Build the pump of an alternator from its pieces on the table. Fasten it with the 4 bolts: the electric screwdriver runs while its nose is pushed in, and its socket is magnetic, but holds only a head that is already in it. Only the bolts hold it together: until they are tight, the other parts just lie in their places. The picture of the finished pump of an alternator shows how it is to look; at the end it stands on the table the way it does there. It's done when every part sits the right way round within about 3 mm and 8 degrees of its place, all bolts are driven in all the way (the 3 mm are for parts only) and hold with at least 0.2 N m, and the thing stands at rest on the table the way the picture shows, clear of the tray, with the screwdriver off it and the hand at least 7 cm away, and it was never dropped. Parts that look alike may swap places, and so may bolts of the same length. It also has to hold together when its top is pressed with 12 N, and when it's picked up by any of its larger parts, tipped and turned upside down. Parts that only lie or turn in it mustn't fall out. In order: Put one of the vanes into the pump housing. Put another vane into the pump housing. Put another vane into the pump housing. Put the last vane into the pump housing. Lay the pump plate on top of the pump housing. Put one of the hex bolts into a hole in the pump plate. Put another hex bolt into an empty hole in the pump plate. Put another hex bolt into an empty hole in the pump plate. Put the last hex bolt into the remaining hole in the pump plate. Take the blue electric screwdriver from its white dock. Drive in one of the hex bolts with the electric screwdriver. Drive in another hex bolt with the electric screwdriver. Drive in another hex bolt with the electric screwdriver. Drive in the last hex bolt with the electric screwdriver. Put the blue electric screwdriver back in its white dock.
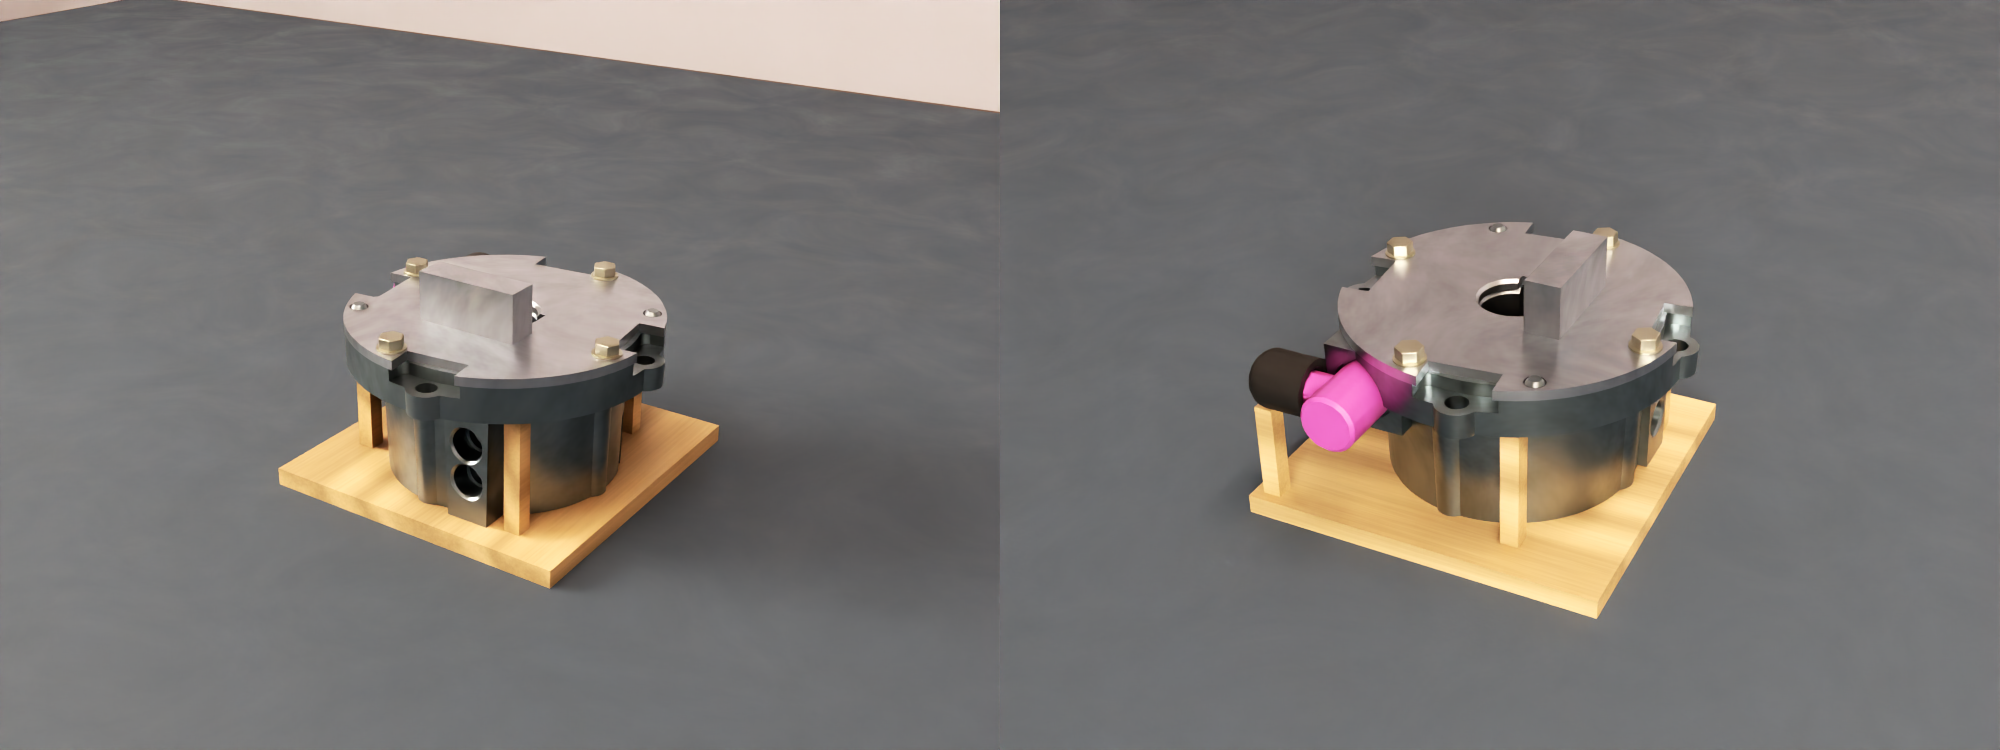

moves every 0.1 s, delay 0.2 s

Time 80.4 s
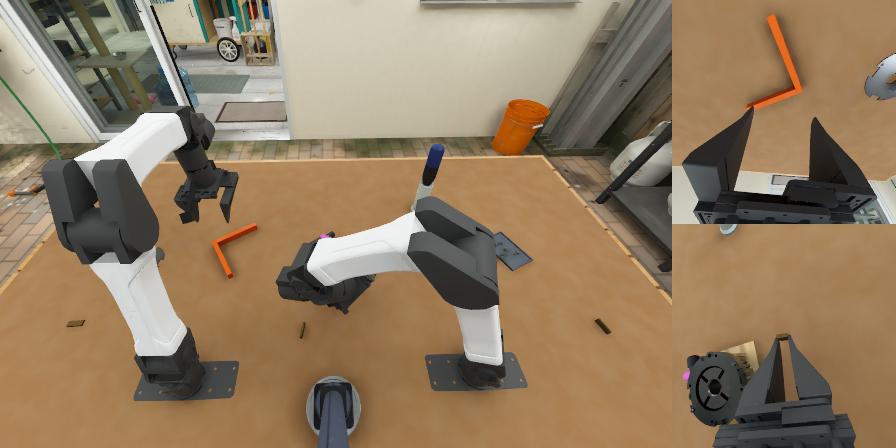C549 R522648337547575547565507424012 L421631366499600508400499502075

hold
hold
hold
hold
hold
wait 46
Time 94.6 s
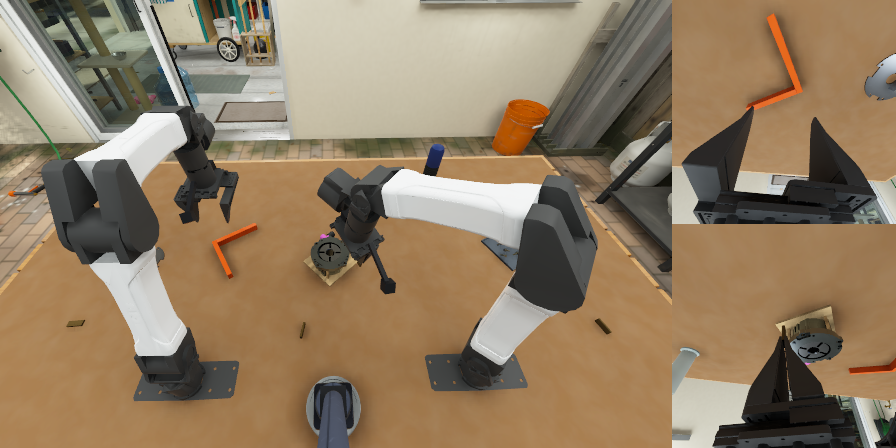C549 R511637341492592538410510457003 L421631366499600508400499502075

R472501509515524508500
R476506506512520506500
R481508503508514504500
R487509500505509502500
R492507498
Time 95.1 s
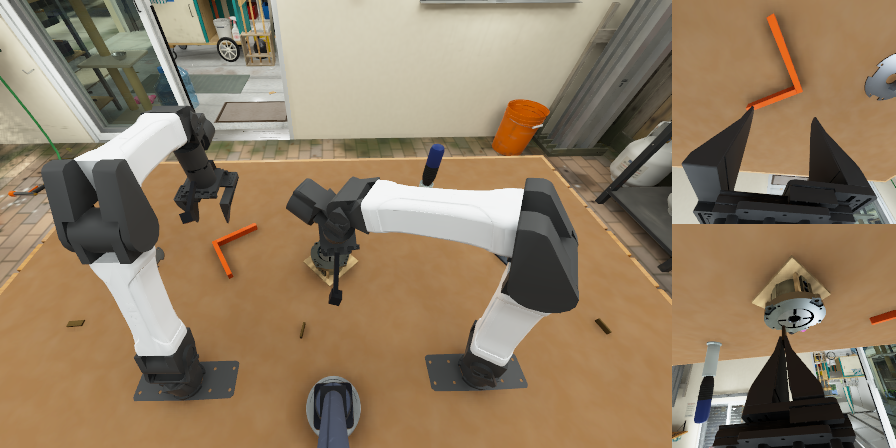C549 R498636344499580561400503495003 L421631366499600508400499502075

R495505498
R497504499
R498502500
hold
hold
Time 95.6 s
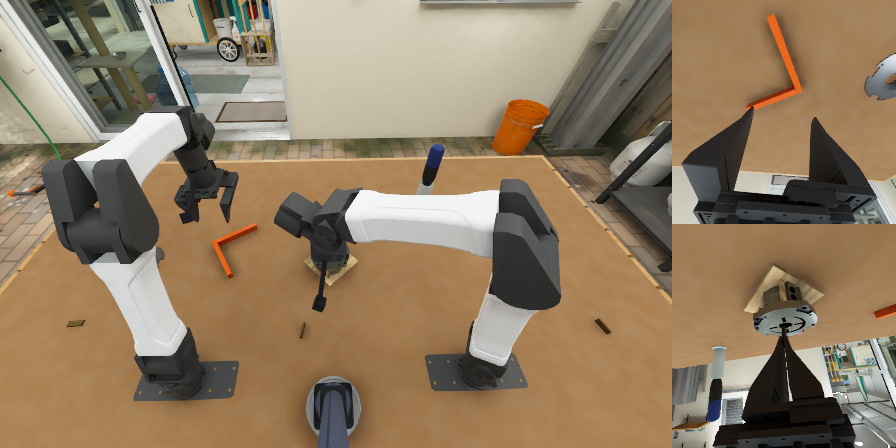C549 R495639343501578563400501500003 L421631366499600508400499502075

R499500501
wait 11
R499501502
R499503502500501501500
R499505502500502501500
R498506501
R498507500499501501500
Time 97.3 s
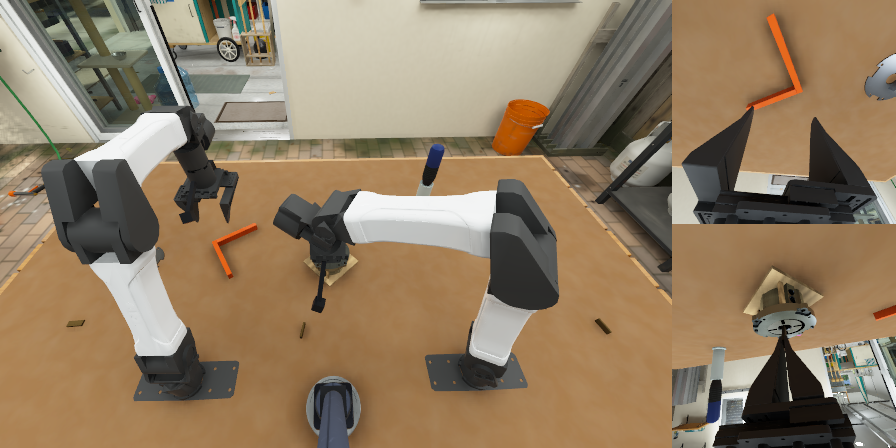C549 R494640343501578562400501501003 L421631366499600508400499502075

R498506501
R499505500
R498505500
hold
hold
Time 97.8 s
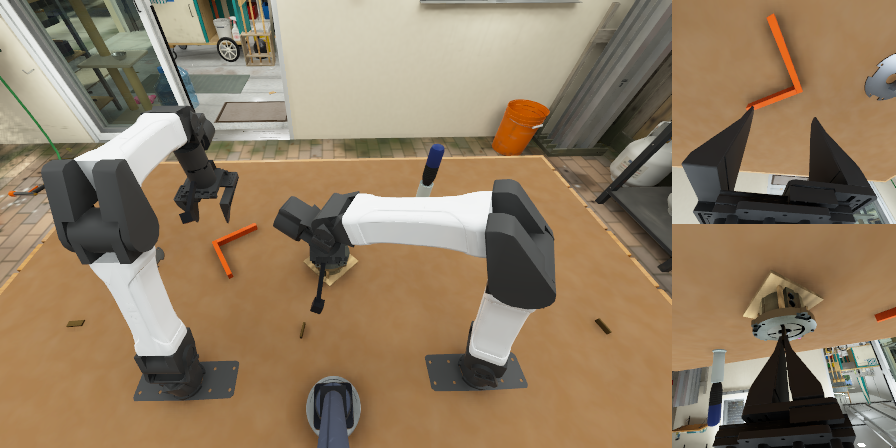C549 R494641344502578562400501501003 L421631366499600508400499502075

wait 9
R498501499
R498500497
R499500496498500501500
R501500497496500500500
R501500498492499500500
